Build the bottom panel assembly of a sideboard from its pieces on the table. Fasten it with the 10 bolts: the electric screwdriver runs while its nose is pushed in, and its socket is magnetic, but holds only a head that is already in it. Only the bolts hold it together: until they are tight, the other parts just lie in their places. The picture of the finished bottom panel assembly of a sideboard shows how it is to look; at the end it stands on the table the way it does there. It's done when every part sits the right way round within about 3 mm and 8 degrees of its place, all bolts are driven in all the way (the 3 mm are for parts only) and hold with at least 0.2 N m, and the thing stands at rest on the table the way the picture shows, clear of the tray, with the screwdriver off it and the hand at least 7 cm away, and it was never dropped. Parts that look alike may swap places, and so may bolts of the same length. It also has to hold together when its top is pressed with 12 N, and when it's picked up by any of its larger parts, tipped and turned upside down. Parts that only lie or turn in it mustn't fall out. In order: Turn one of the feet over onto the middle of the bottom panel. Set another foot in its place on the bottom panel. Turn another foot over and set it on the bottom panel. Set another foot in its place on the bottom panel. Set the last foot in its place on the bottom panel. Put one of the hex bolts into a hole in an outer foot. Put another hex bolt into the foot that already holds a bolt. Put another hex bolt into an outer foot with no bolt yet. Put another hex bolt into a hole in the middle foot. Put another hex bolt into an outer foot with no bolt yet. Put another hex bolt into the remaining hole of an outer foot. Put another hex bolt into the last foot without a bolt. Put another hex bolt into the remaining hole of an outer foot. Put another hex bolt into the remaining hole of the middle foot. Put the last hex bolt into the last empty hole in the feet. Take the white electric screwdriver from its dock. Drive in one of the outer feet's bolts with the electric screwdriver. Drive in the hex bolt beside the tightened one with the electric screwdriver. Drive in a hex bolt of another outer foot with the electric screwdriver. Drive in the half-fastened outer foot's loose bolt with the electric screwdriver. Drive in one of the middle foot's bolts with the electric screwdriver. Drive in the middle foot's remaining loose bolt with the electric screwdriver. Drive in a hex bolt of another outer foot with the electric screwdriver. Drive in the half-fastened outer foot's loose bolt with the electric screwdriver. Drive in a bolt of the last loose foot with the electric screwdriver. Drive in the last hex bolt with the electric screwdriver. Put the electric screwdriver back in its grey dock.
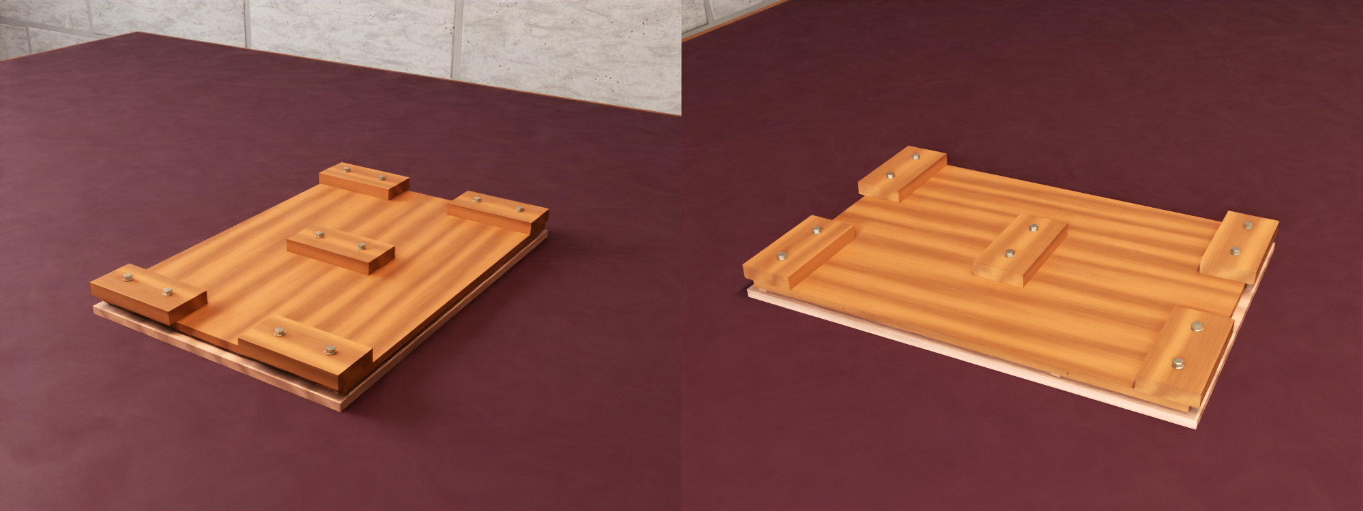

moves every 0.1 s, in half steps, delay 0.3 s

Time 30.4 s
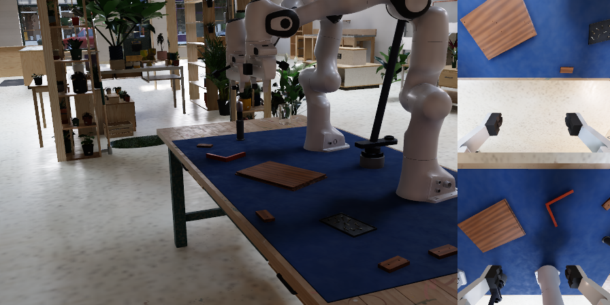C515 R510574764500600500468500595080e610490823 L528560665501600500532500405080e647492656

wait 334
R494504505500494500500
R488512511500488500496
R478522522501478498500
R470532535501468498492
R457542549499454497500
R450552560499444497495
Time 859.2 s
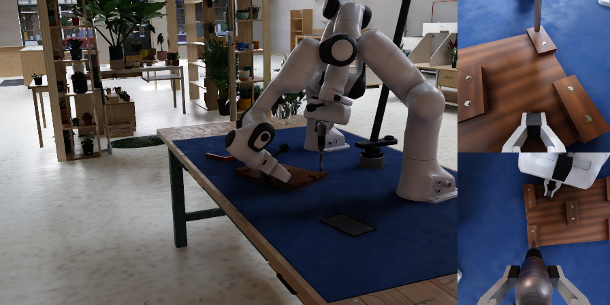C515 R589609707472593478437499578034e634497807 L553650693570564532541500409000e597529667

hold
hold
hold
R499506502
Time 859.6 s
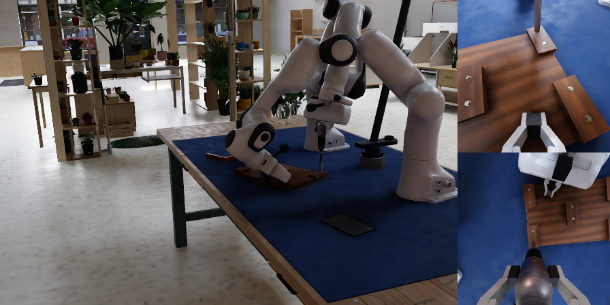C515 R589609707472593478437499578034e634497807 L553650693570564532541500409000e597529667

hold
hold
hold
hold
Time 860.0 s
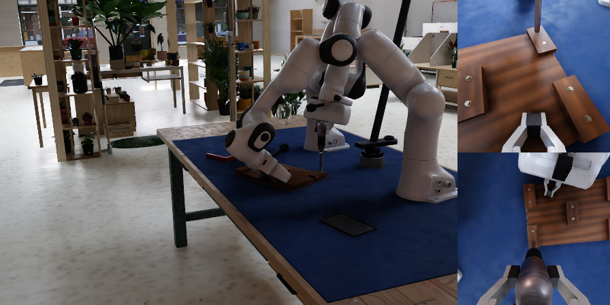C515 R589609707472593478437499578034e634497807 L553650693570564532541500409000e597529667

hold
hold
hold
R500506500
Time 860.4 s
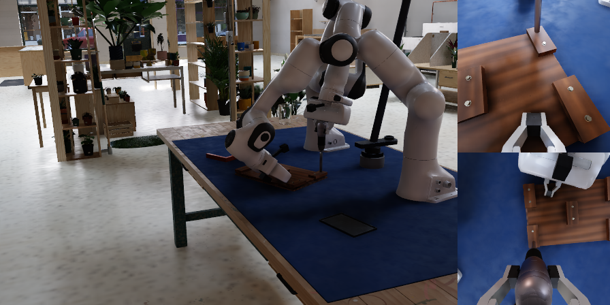C515 R589609707472593478437499578034e634497807 L553650693570564532541500409000e597529667

hold
hold
hold
hold
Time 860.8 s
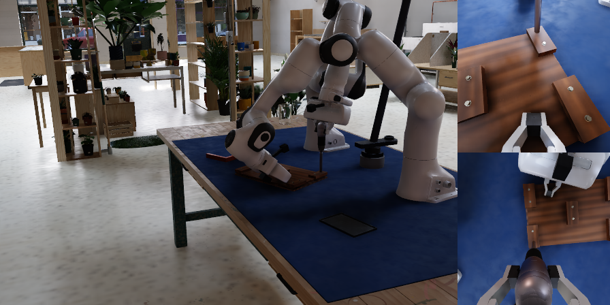C515 R589610707472593478437499578034e634497807 L553650693570564532541500409000e597529667

hold
R499506502
hold
hold
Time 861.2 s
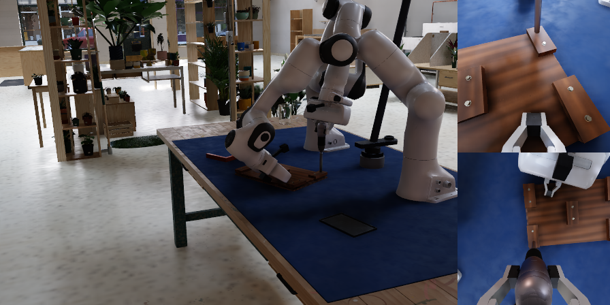C515 R589610707472593478437499578034e634497806 L553650693570564532541500409000e597529667

hold
hold
R500506500
hold
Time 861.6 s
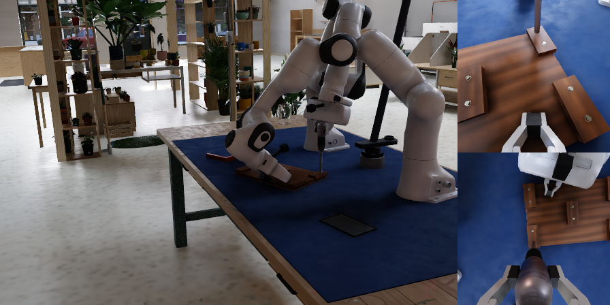C515 R589610707472593478437500578034e634497806 L553650693570564532541500409000e597529667

hold
hold
hold
hold
hold
hold
hold
hold
hold
R499508502
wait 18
